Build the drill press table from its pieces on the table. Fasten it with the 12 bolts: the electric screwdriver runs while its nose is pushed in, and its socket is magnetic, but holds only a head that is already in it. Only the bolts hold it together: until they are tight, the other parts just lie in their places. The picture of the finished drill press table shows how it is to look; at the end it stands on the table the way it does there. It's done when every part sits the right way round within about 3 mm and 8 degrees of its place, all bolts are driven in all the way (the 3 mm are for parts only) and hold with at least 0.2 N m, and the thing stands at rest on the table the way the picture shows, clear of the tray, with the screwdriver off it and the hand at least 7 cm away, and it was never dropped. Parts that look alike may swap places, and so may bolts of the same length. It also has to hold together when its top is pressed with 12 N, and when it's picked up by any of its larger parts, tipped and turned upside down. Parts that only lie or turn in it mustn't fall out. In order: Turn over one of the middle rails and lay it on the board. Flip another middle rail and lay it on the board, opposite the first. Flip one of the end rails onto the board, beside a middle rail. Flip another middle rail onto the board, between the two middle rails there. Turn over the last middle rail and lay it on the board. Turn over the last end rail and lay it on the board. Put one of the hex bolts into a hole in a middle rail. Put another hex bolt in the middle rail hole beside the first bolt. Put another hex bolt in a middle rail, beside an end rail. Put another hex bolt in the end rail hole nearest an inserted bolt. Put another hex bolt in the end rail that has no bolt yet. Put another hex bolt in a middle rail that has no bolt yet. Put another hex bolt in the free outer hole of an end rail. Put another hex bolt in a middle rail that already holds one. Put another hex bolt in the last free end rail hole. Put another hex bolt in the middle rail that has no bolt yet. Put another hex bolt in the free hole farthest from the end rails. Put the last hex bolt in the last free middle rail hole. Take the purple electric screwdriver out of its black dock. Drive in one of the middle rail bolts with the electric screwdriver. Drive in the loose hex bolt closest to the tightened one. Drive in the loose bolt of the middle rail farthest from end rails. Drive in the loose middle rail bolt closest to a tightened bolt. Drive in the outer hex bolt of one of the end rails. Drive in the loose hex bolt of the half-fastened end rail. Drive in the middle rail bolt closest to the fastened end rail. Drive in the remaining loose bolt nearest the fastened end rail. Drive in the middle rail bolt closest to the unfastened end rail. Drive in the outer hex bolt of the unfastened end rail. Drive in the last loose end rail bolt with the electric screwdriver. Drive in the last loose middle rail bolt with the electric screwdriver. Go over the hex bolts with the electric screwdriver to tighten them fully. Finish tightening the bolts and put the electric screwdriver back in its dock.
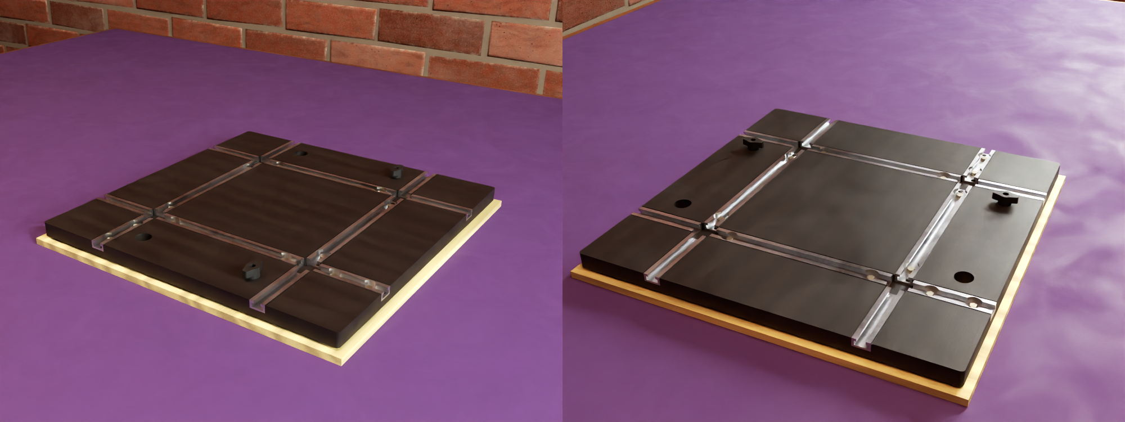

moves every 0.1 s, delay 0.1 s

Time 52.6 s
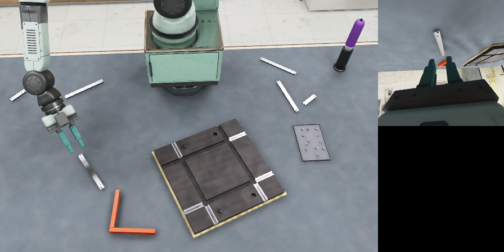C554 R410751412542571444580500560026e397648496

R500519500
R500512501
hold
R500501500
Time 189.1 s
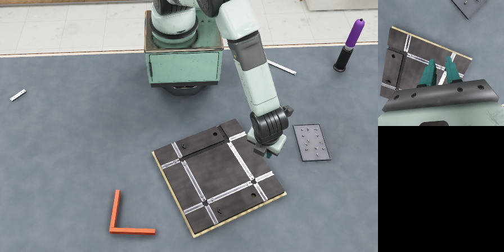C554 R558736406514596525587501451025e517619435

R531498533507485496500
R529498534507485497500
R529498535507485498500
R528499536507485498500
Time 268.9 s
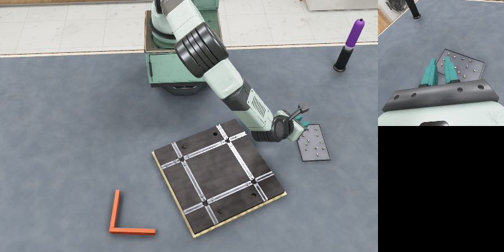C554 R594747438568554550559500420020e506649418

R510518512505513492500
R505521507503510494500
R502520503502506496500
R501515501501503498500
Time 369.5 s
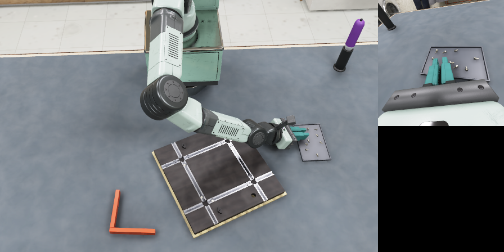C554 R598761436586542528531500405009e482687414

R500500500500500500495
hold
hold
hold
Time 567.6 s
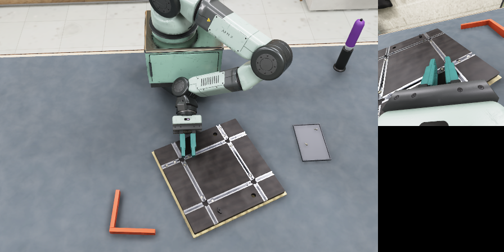C554 R498757410504531405400500495021e558688451

hold
hold
hold
hold
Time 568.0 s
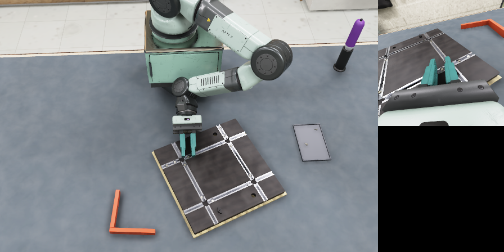C554 R498757410504531405400500495021e558688451

hold
hold
hold
hold
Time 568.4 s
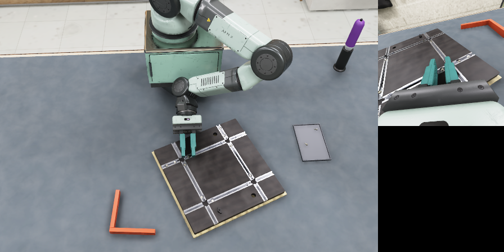C554 R498757410504531405400500495021e558688451

hold
hold
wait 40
R500498500
R500494500500501500500
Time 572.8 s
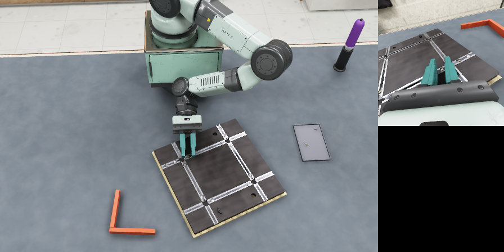C554 R498757410504531405400500495021e558688451

R501491498501503500500
R503491495503507500500
R506491490505511500500
R510491484507514500500
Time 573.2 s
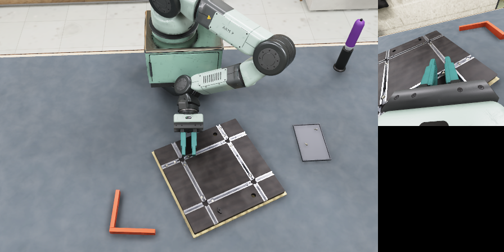C554 R499753409499533406400500501021e559681450

R515492481508515499500
R519494482508516498500
R521497485507517498500e499453513
R526498488507517498500
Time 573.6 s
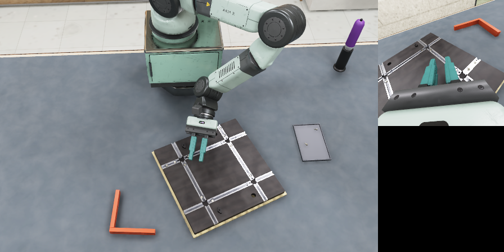C554 R506750401476544413404500527021e559650453

R530498493508516497500
R534498498507516497500
R539499504507516496500
R541500510507516496500
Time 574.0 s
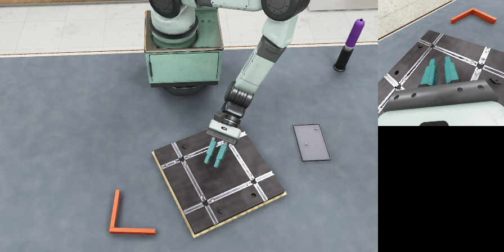C554 R520749398458554427413500549021e561639461

R541500514506515496500
R541500518506515495500
R539500519505515495500
R541501521505515496500
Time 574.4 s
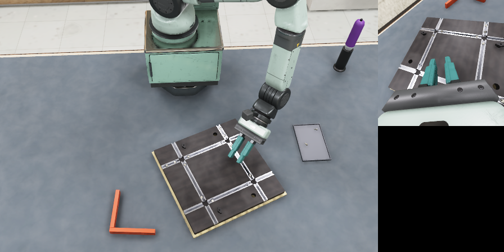C554 R538749405448563443427501568021e559634462

R541502522505515496500
R539503523505515495500
R538503524504515494500
R537502525504515494500
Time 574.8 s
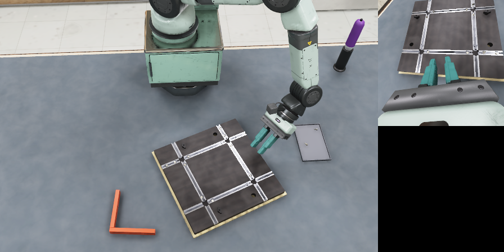C554 R554750414442570458441500581021e558636460

R537502524504515494500
R537501523503515494500
R535502522502516493500
R534502522502516493500
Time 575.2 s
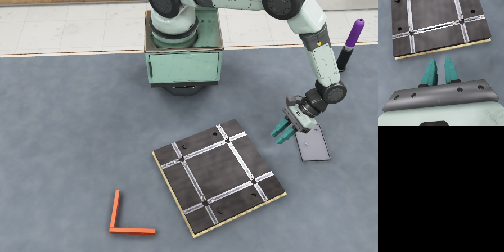C554 R573750426441578478464500593021e560641459

R532502520502516493500
R532502518502516492500
R531503516501516492500
R532503515501516492500
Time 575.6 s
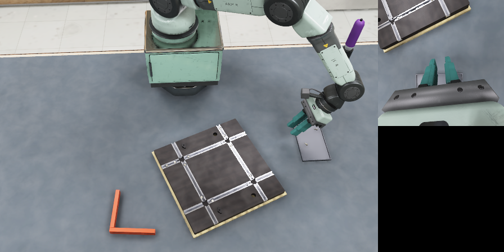C554 R587751434447585494489500599021e562647459

R531504514501516492500
R529505512500516492500
R526507511499516493500
R523508509499515493500
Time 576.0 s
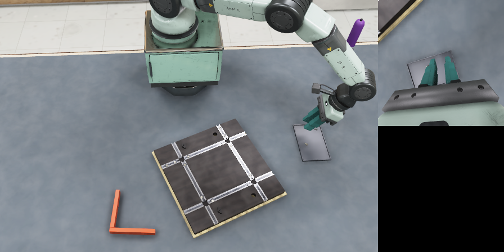C554 R600753440457590506513500599021e564652459

R517509507499513494500
R511510505499511495500
R507510503499508496500
R502509501
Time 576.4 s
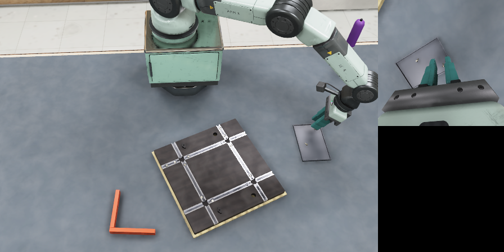C554 R607757443466593511532500595021e564655459

R500507500
R500504500
hold
hold
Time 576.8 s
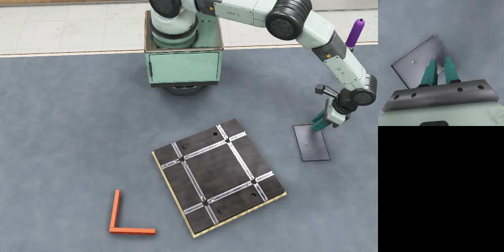C554 R607760443467594512533500594021e564656459

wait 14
R500500500500500500488
R500501500
R500502500
R500504500500499500500
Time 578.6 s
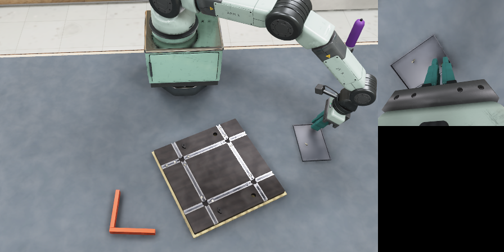C554 R607760443467594512533500594009e565657459

R500505500
R500505500
R500504500
R500504500
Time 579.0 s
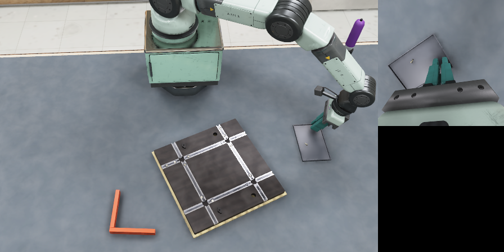C554 R607762443467594511532500595009e565658459

R500503500
R500502500
R500501499
R500501499
